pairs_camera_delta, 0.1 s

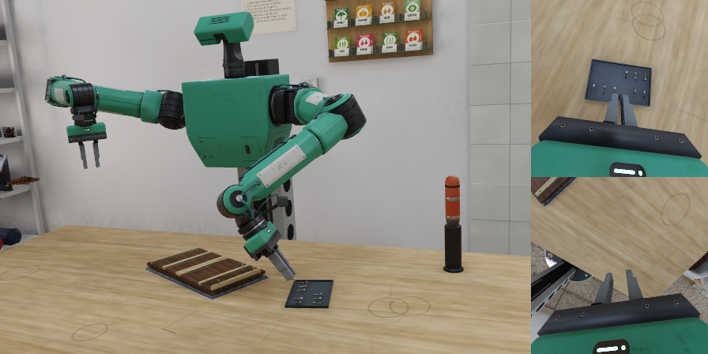R -532 -40 1739, 8 98 20, -94 14 -31, 24. L 54 223 1314, 60 80 2, -23 20 -95, 7. Base. Camera 528, -8 -98 -19

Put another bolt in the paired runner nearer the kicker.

R: position x=-1 y=-1 z=-1 rotation rx=+0.0 ry=+0.0 rz=+0.1 | L: position x=-20 y=-13 z=+17 rotation rx=+2.8 ry=+2.2 rz=+8.7 grip=-7 | base forward=+0 left=+0 turn_left=+0.0
